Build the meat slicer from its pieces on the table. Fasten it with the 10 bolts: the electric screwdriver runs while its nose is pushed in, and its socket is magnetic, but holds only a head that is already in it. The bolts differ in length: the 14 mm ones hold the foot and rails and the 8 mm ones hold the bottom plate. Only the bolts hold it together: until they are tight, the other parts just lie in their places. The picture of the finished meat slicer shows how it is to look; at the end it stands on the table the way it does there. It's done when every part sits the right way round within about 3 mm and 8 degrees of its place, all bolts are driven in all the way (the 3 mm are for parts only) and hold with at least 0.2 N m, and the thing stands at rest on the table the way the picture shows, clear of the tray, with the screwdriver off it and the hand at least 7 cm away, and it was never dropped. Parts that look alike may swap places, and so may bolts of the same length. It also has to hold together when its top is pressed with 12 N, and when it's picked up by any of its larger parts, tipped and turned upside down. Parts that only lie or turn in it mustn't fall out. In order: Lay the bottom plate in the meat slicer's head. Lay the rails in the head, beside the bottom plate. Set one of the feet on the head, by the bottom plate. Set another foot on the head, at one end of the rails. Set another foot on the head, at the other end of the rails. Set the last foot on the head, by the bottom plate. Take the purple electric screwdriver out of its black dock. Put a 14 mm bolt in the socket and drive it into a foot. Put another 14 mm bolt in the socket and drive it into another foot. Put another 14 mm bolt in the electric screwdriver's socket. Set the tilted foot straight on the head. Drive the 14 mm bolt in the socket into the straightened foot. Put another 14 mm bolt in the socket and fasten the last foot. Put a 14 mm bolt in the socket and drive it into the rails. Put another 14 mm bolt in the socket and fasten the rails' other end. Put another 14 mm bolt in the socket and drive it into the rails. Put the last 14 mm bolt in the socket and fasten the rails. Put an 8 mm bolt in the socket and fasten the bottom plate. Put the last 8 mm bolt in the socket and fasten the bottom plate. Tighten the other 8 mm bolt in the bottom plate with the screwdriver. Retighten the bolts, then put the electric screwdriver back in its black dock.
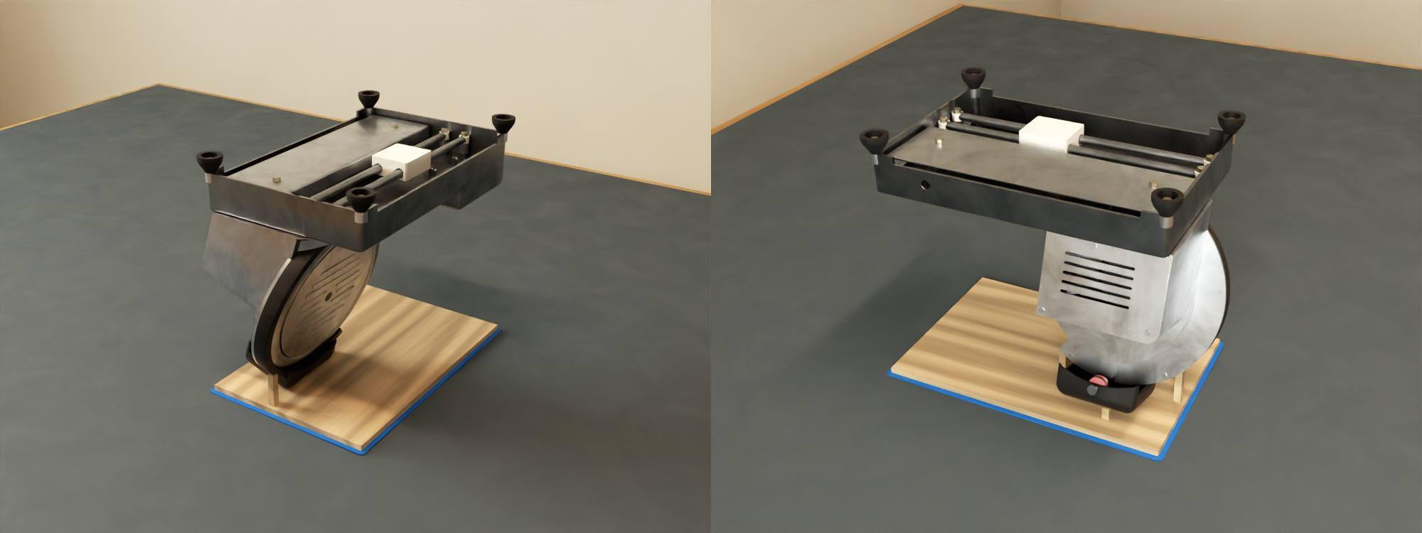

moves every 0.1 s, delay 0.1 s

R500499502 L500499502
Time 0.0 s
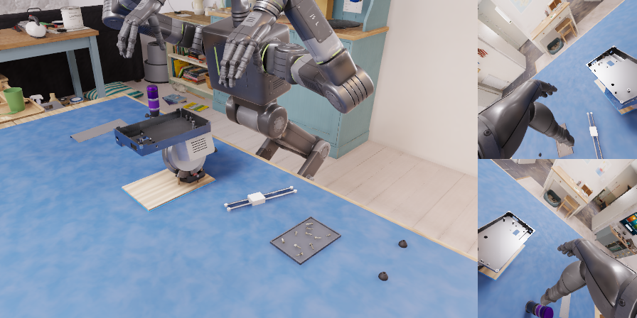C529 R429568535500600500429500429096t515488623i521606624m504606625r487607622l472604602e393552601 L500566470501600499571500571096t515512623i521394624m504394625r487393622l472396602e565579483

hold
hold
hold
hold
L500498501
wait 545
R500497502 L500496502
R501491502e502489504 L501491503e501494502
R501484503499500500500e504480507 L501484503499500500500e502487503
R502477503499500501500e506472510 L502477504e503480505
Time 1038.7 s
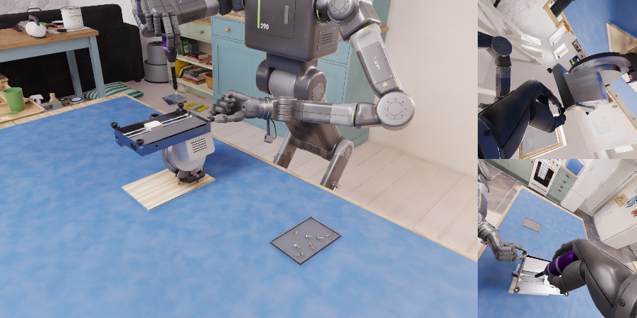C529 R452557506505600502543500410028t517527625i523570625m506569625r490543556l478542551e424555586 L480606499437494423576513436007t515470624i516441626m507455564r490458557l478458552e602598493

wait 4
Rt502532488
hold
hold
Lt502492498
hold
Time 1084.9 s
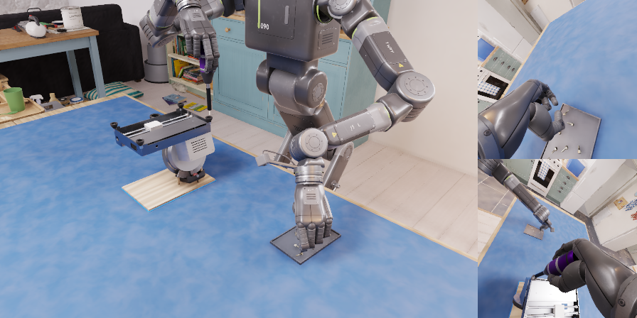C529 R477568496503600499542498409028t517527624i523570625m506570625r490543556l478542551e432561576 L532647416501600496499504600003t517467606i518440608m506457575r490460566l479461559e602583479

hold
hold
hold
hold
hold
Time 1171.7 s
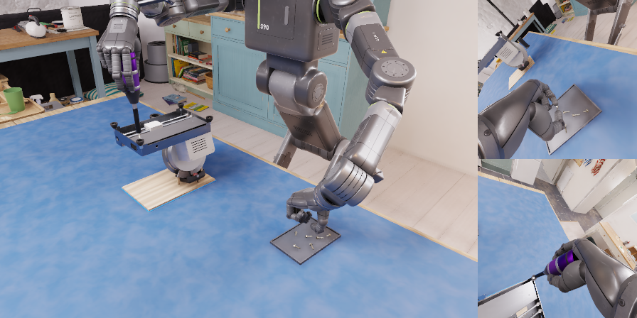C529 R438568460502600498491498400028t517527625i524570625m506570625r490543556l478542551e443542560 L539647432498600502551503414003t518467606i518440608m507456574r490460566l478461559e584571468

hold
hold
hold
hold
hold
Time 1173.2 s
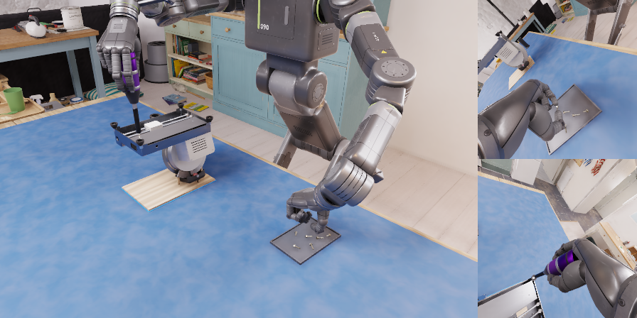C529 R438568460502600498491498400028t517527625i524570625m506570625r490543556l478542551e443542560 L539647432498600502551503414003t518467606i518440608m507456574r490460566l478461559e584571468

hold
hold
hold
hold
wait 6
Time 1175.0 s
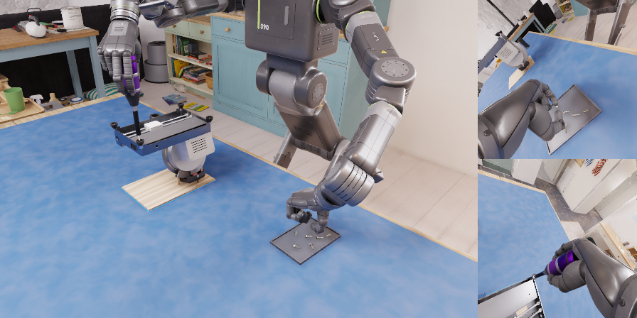C529 R438570460501600498492498400028t517527625i524570625m506570625r490543556l478542551e442543561 L539647432498600502551503414003t518467606i518440608m507456574r490460566l478461559e584571468

R500499502
R500499502
R500499502
R500499502
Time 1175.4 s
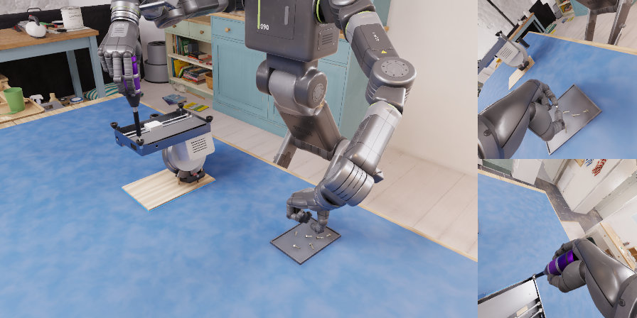C529 R438571460502600498492498400028t517527625i524570625m506570625r490543556l478542551e442543561 L539647432498600502551503414003t518467606i518440608m507456574r490460566l478461559e584571468

hold
hold
R500498502
R501499502
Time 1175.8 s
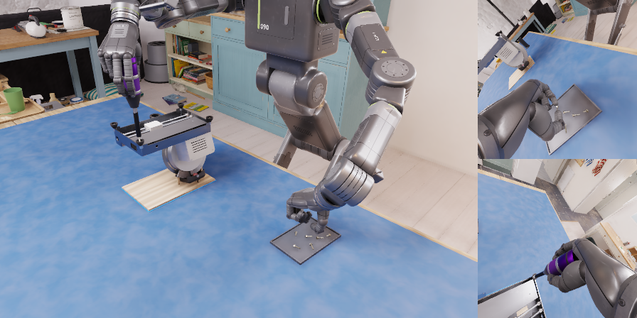C529 R437571460502600498492498400028t517527625i524570625m506570625r490543556l478542551e442544561 L539647432498600503551503414003t518467606i518440608m507456574r490460566l478461559e584571468

hold
hold
hold
hold
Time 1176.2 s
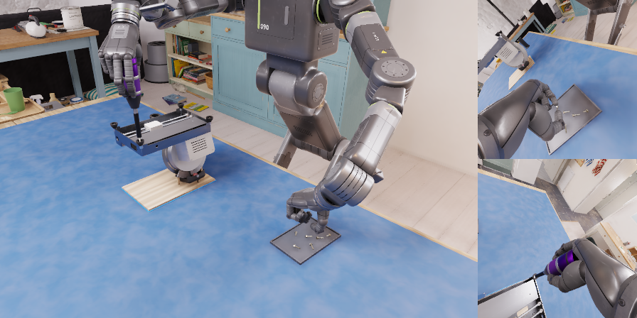C529 R438571460501600498492498400028t517527625i524570625m506570625r490543556l478542551e442544561 L539647432498600502551503414003t518467606i518440608m507456574r490460566l478461559e584571468

hold
Re511517492
Rt501532488
hold
hold
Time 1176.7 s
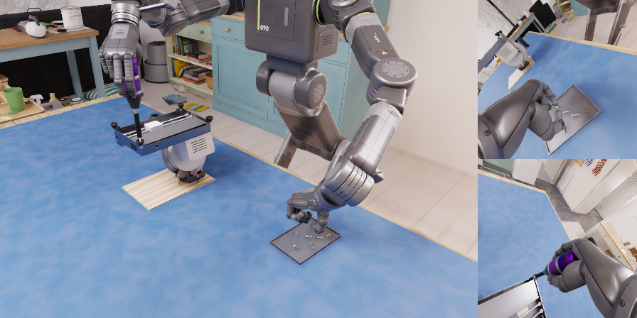C529 R438571460502600498492498400028t517527625i524570625m506570625r490543556l478542551e444548559 L540647432498600502551503414003t518467606i518440608m507456574r490460566l478461559e585571468

Rt502532488
hold
R500499502
hold
R500500502
R500501502
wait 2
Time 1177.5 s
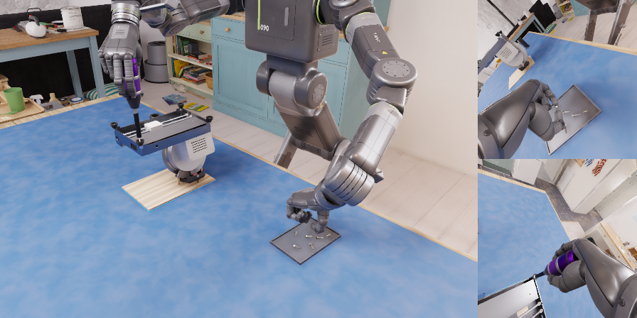C529 R438571460501600498492498400028t517527625i524570625m506570625r490543556l478542551e444548559 L540647432497600502551503414003t518467606i518440608m507456574r490460566l478461559e585571468

R500500502
R500499502
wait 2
R500498502
hold
Rt503532487
hold
Rt503532488
Re509510494
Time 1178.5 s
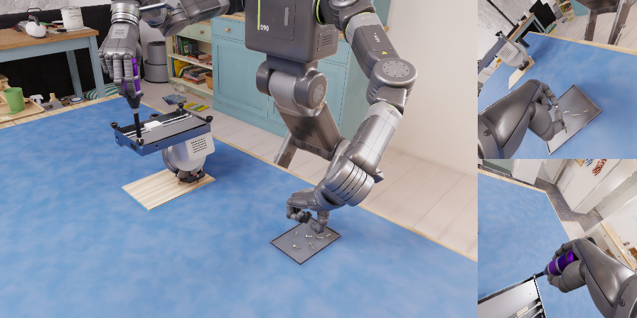C529 R438571460502600498492498400028t517527624i524570625m506570625r490543556l478542551e444548559 L539647432498600502551503414003t518467606i518440608m507456574r490460566l478461559e585571468

hold
hold
hold
hold
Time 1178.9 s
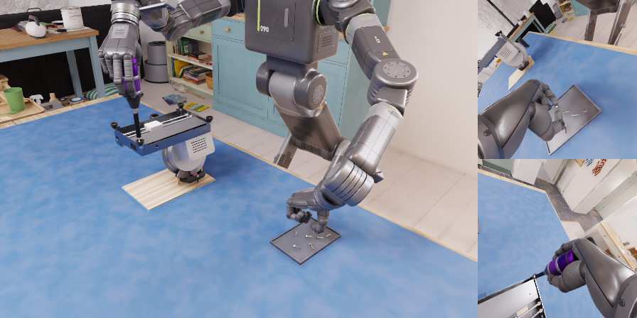C529 R438571460501600498492498400028t517527625i524570625m506570625r490543556l478542551e446551558 L539647432498600502551503414003t518467606i518440608m507456574r490460566l478461559e585571468

hold
hold
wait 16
R500496501
R501495501499500500500
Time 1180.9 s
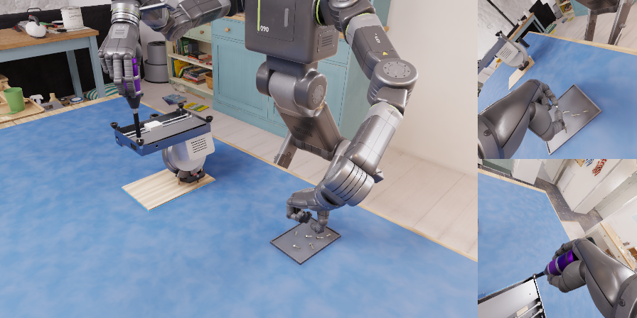C529 R438571460501600498492498400028t517527625i524570625m506570625r490543556l478542551e446551558 L539647432498600502551503414003t518467606i518440608m507456574r490460566l478461559e585571468

hold
R501498502
hold
R500499502
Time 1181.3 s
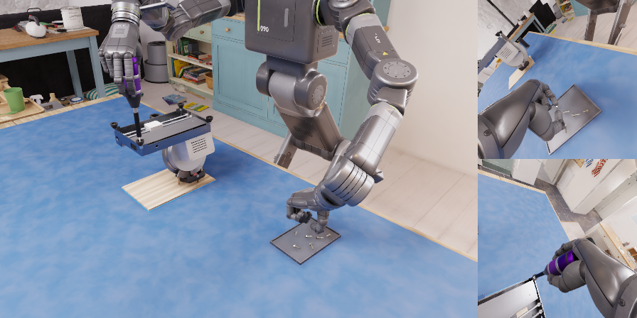C529 R438571460501600497492497400028t517527625i524570625m506570625r490543556l478542551e446551558 L539647432498600503551503414003t518467606i518440608m507456574r490460566l478461559e585571468

R500499502
hold
R500499502
R500499502
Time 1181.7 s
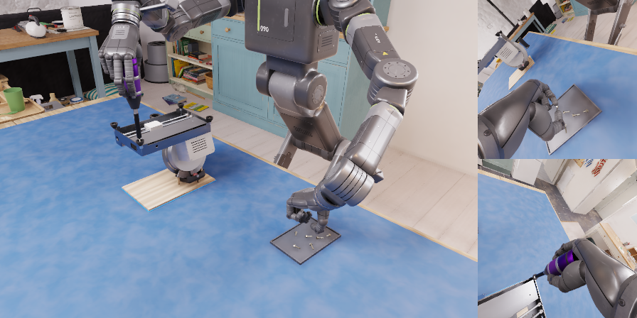C529 R438572460501600497492497400028t517527625i524570625m506570625r490543556l478542551e446552558 L539647432498600502551503414003t518467606i518440608m507456574r490460566l478461559e585571468

hold
hold
R500498502
hold
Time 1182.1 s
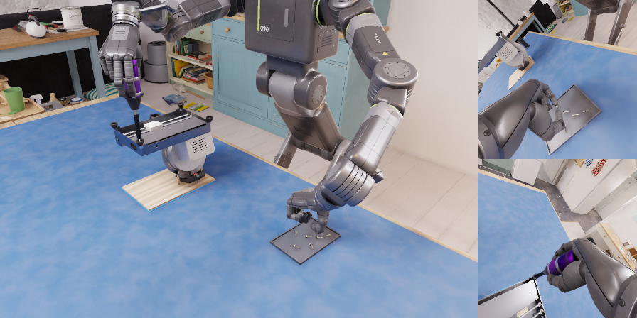C529 R438572460501600497492497400028t517527625i524570625m506570625r490543556l478542551e446552558 L539647432498600502551503414003t518467606i518440608m507456574r490460566l478461559e585571468

hold
hold
hold
hold
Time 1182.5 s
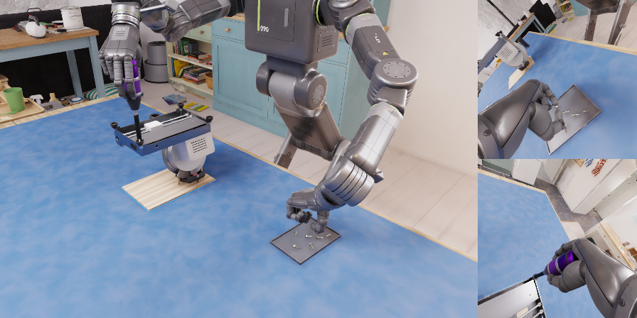C529 R438572460501600497492497400028t517527625i524570625m506570625r490543556l478542551e446552558 L539647432498600502551503414003t518467606i518440608m507456574r490460566l478461559e585571468

Re511506494
hold
hold
hold
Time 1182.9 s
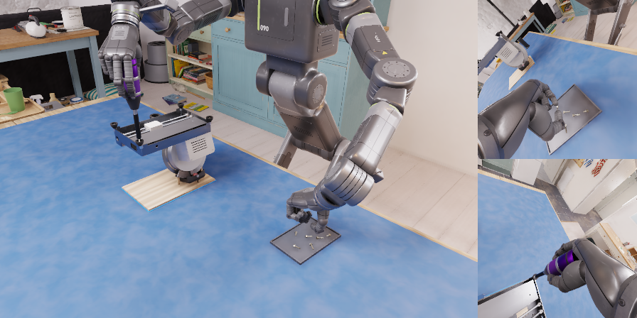C529 R438572460502600497492497400028t517527625i524570625m506570625r490543556l478542551e448554557 L539647432497600502551503414003t518467606i518440608m507456574r490460566l478461559e585571468

R500498502
hold
R500499502
hold
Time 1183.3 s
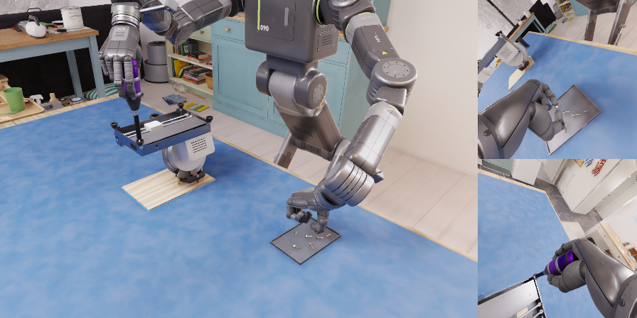C529 R438572460501600497492497400028t517527625i524570625m506570625r490543556l478542551e449554557 L539647432498600503551503414003t518467606i518440608m507456574r490460566l478461559e585571468

R501499502
R500499502
R500500502
R500500502
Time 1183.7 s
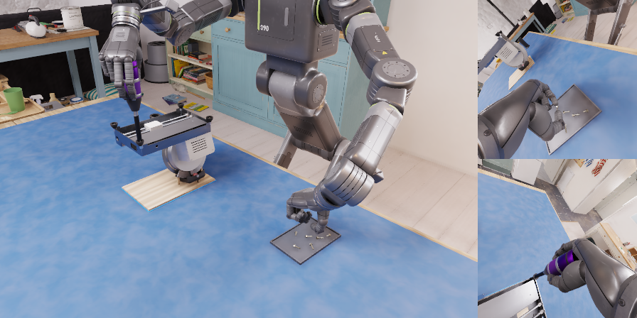C529 R438573460501600497492497400028t517527625i524570625m506570625r490543556l478542551e449554557 L540647432498600502551503414003t518467606i518440608m507456574r490460566l478461559e585571468

hold
R500499503
hold
R500499502
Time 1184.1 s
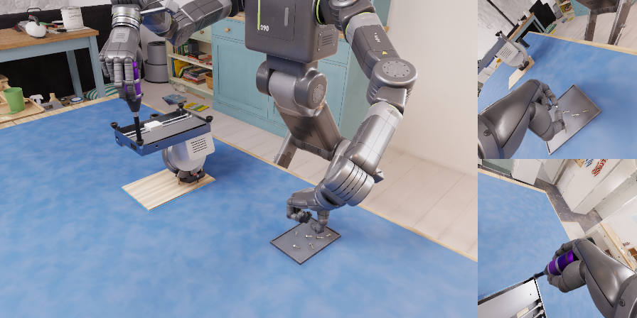C529 R438573460501600497492497400028t517527625i524570625m506570625r490543556l478542551e448555557 L540647432498600502551503414003t518467606i518440608m507456574r490460566l478461559e585571468

hold
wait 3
Rt502532487
Re508504496
hold
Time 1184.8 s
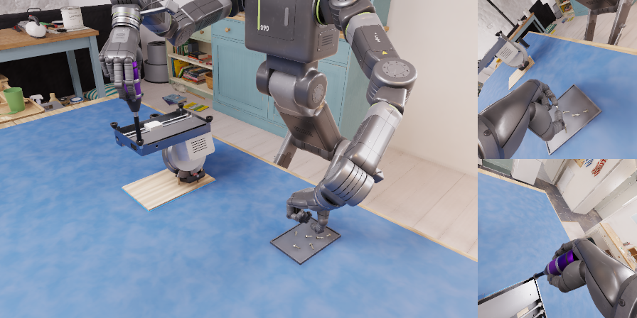C529 R438573460501600497492497400028t517527625i524570625m506570625r490543556l478542551e449555557 L540647432498600502551503414003t518467606i518440608m507456574r490460566l478461559e585571468

Rt502532488
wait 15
R500498502
R501498502
R501498501
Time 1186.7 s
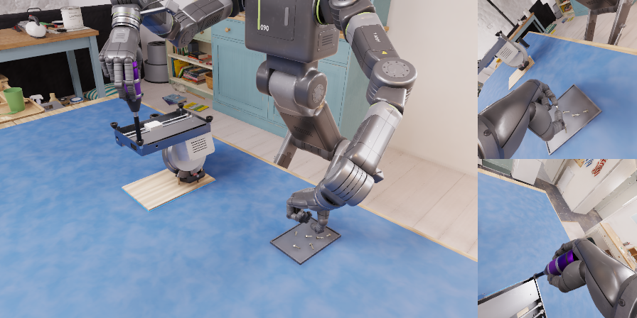C529 R438573460501600497492497400028t517527625i524570625m506570625r490543556l478542551e450556556 L539647432498600502551503414003t518467606i518440608m507456574r490460566l478461559e585571468

R502498501
R503498502
R502498504
hold
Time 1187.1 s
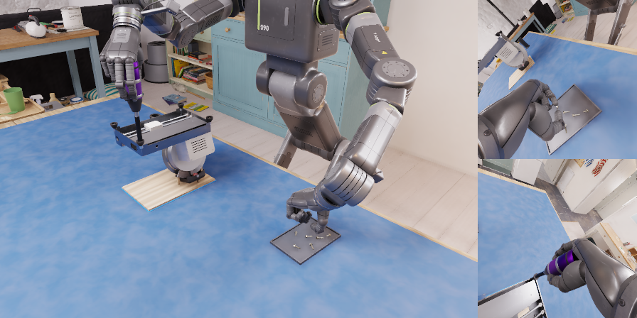C529 R438573460501600497492497400028t517527625i524570625m506570625r490543556l478542551e450556556 L539647432498600502551503414003t518467606i518440608m507456574r490460566l478461559e585571468

R499498504
R498498503
hold
R498498501
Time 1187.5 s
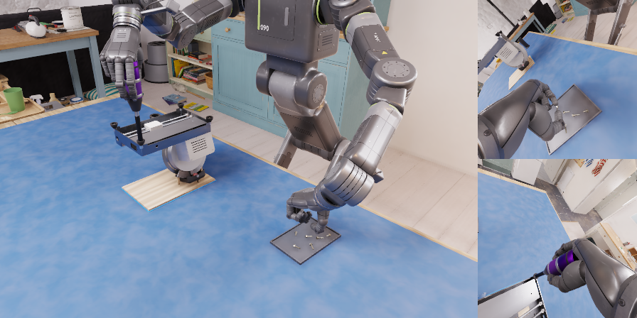C529 R438573461501600497492497400028t517527625i524570625m506570625r490543556l478542551e450557557 L539647432498600502551503414003t518467606i518440608m507456574r490460566l478461559e585571468

R499498500
R500498500
R501498500
R502498500
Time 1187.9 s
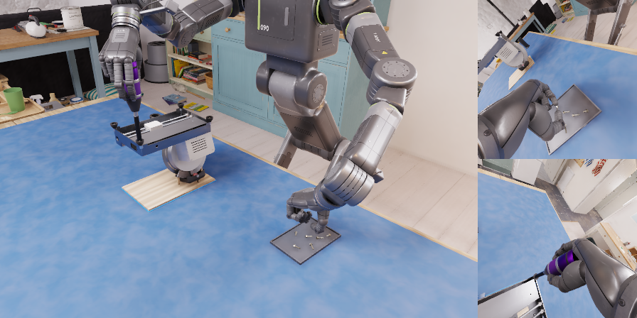C529 R438573460502600497492498400028t517527625i524570625m506570625r490543556l478542551e450556556 L540647432498600502551503414003t518467606i518440608m507456574r490460566l478461559e585571468

R503498501
R503498503
R502498504t501532488
R500499505
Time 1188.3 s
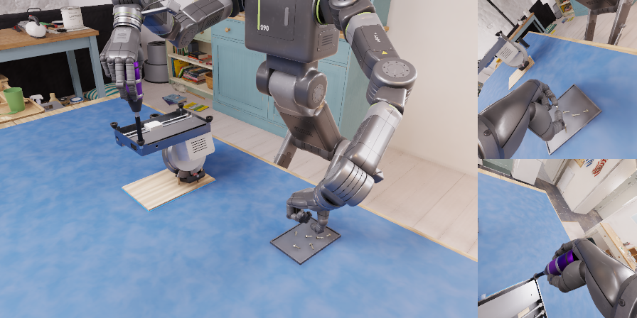C529 R439573460501600497492497400028t517527625i524570625m506570625r490543556l478542551e450556556 L539647432498600503551503414003t518467606i518440608m507456574r490460566l478461559e585571468

R499499504
R498498503
R498499501
hold
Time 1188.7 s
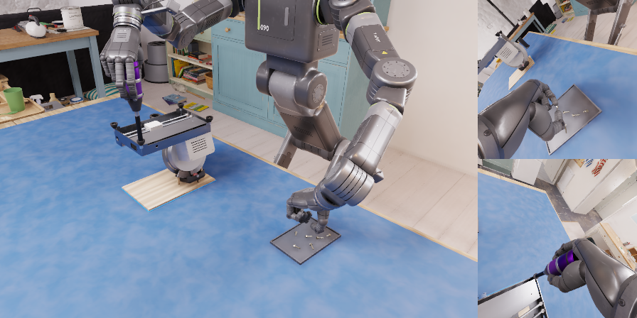C529 R438573461501600497492497400028t517527625i524570625m506570625r490543556l478542551e450557557 L540647432498600502551503414003t518467606i518440608m507456574r490460566l478461559e585571468

hold
hold
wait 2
Rt502532487
Re511505494
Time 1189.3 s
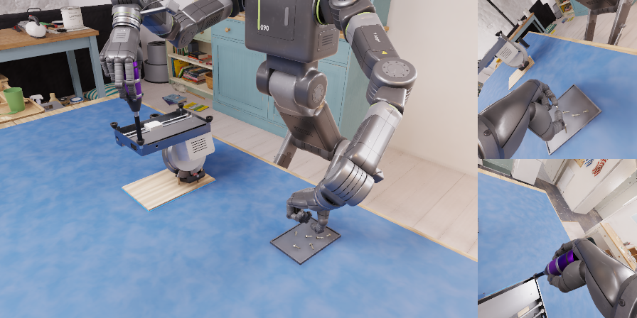C529 R438573461501600497492498400028t517527625i524570625m506570625r490543556l478542551e450556556 L540647432498600502551503414003t518467606i518440608m507456574r490460566l478461559e585571468

hold
hold
hold
hold
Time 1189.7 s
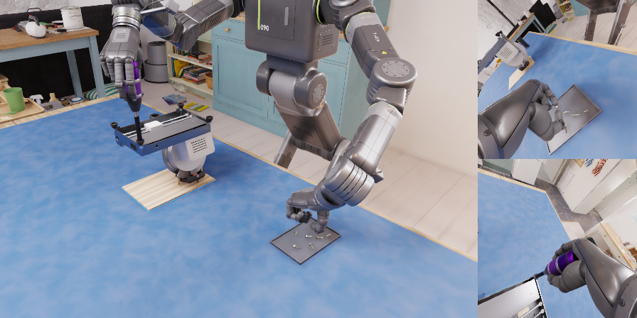C529 R438573461501600497492497400028t517527624i524570625m506570625r490543556l478542551e453558555 L540647432497600502551503414003t518467606i518440608m507456574r490460566l478461559e585571468

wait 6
Rt503532488
hold
hold
hold
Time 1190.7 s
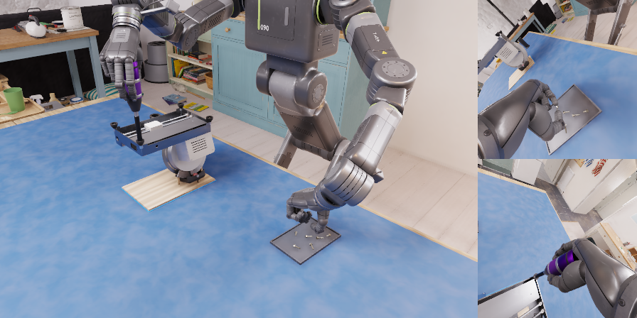C529 R438573461501600497492497400028t517527625i524570625m506570625r490543556l478542551e453558555 L540647432498600502551503414003t518467606i518440608m507456574r490460566l478461559e585571468

hold
R501498501
R501498500
hold
R502498500
R502498502
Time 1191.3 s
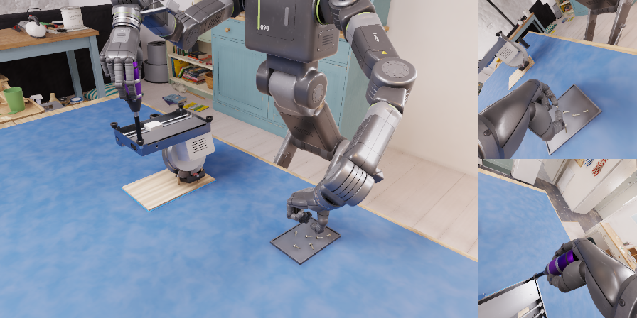C529 R438573460501600498492498400028t517527625i524570625m506570625r490543556l478542551e453557555 L539647432498600502551503414003t518467606i518440608m507456574r490460566l478461559e585571468

R502497503
R501497504
R500498504
R499498503
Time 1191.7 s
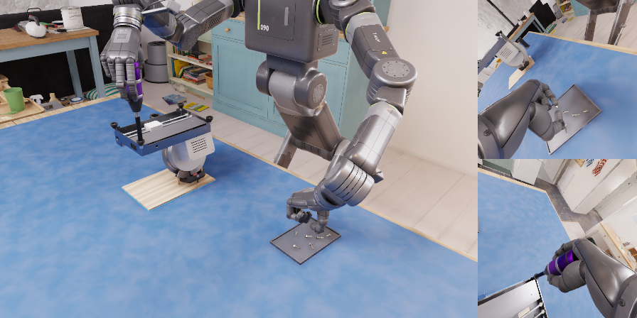C529 R439573460501600497493498400028t517527625i524570625m506570625r490543556l478542551e453558555 L539647432498600502551503414003t518467606i518440608m507456574r490460566l478461559e585571468

R498498502
R498498501
R498499501
R500499500t502532487
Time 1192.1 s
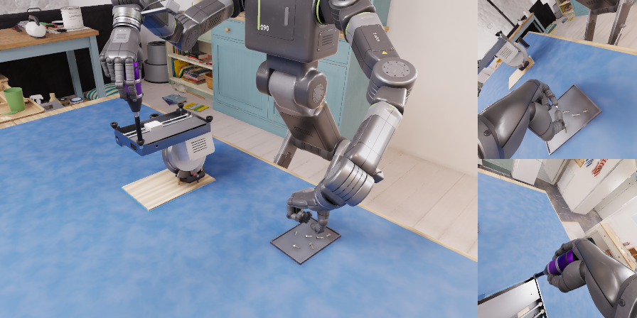C529 R438573460501600497492497400028t518527625i524570625m506570625r490543556l478542551e453558555 L540647432498600502551503414003t518467606i518440608m507456574r490460566l478461559e585571468

R501498500
R502498500
R502498501
R503499502
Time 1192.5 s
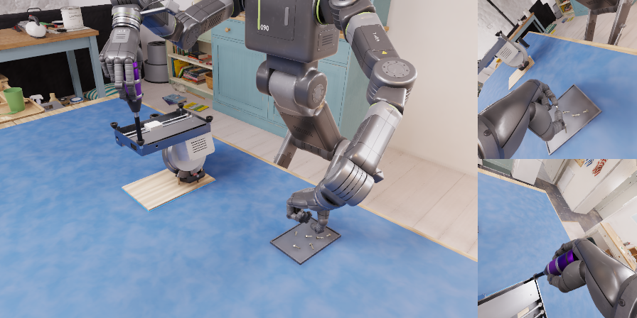C529 R438574460501600498492498400028t518527624i524570625m506570625r490543556l478542551e453557555 L540647432498600502551503414003t518467606i518440608m507456574r490460566l478461559e585571468

R503498504
R501498505
R499499505
R498499503
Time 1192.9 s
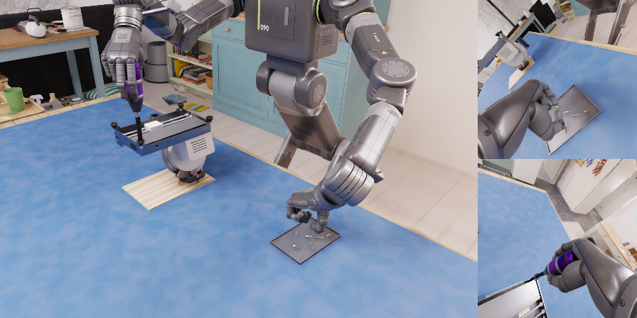C529 R439574460501600497493497400028t517527624i524570625m506570625r490543556l478542551e453558555 L539647432498600502551503414003t518467606i518440608m507456574r490460566l478461559e585571468

R498498502t501532488
R499498501
hold
R500499501
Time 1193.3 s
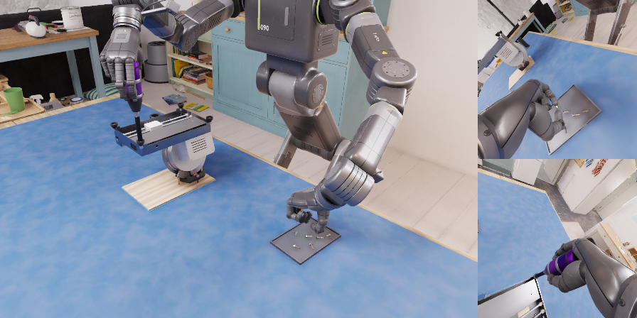C529 R438574461501600497492497400028t517527625i524570625m506570625r490543556l478542551e453558555 L540647432498600502551503414003t518467606i518440608m507456574r490460566l478461559e585571468

hold
hold
hold
hold
Re508502495
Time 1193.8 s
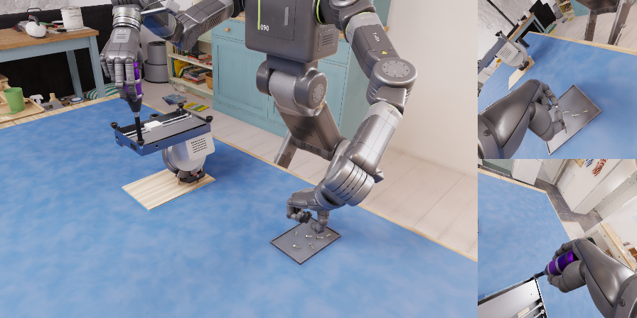C529 R438574460501600497492497400028t517527625i524570625m506570625r490543556l478542551e453558555 L540647432498600502551503414003t518467606i518440608m507456574r490460566l478461559e585571468

hold
hold
hold
hold
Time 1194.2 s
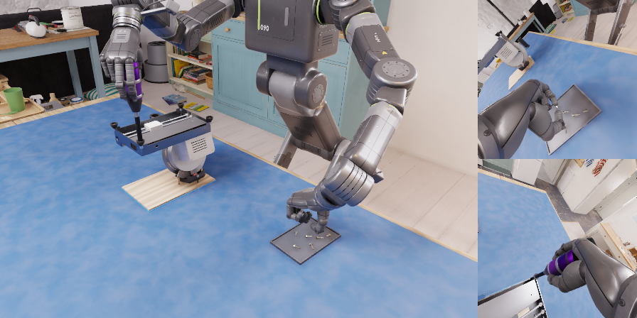C529 R438574460501600497493497400028t517527625i524570625m506570625r490543556l478542551e455559554 L540647432498600502551503414003t518467606i518440608m507456574r490460566l478461559e585571468

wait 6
Rt502532487
hold
hold
hold
hold
R500502502
R500504502
R500506502
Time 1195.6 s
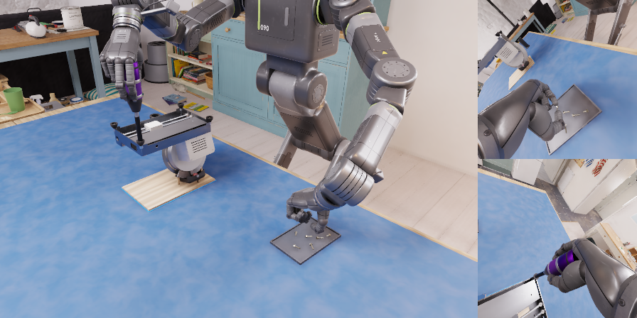C529 R438574460501600497493497400028t517527624i524570625m506570625r490543556l478542551e455559554 L540647432497600502551503414003t518467606i518440608m507456574r490460566l478461559e585571468

R499506502
R499506502
R499506502
R499507502
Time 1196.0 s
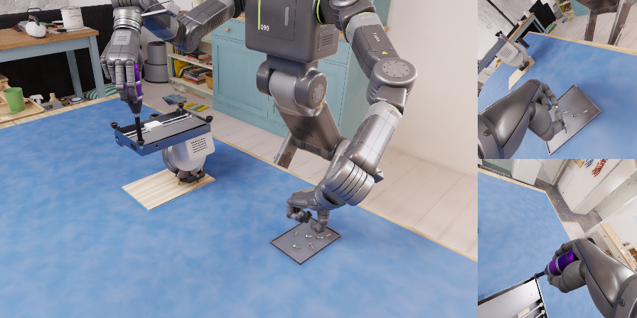C529 R438575460501600497493497400028t517527624i524570625m506570625r490543556l478542551e455560554 L540647432497600502551503414003t518467606i518440608m507456574r490460566l478461559e585571468

hold
R499507502t502532488m500484494
R499508502
hold
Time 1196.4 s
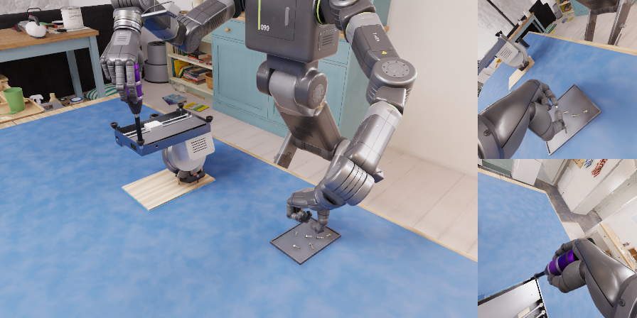C529 R438575460501600496493497400028t517527624i524570625m506570625r490543556l478542551e455560554 L540647432497600502551503414003t518467606i518440608m507456574r490460566l478461559e584571468

R499508502
hold
R500509502
hold
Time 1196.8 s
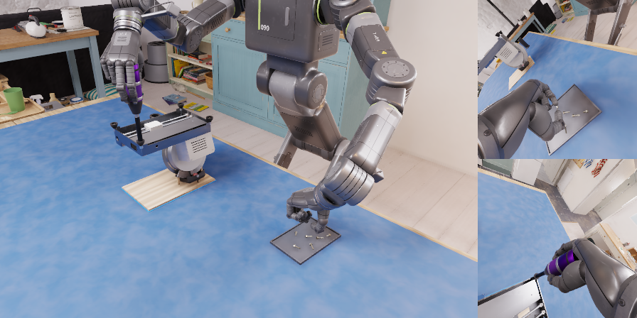C529 R438575460501600496493496400028t517527624i524570625m507570625r490543556l478542551e455560554 L540647432497600502551503414003t518467606i518440608m507456574r490460566l478461559e584571468

hold
Rt503532488 L500499501
hold
hold
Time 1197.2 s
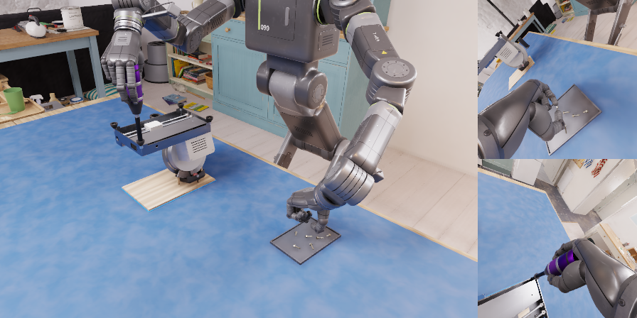C529 R438575460501600496493496400028t517527624i524570625m507570625r490543556l478542551e455560554 L540647432497600502551503414003t518467606i518440608m507456574r490460566l478461559e584571468

R499509502
hold
hold
hold
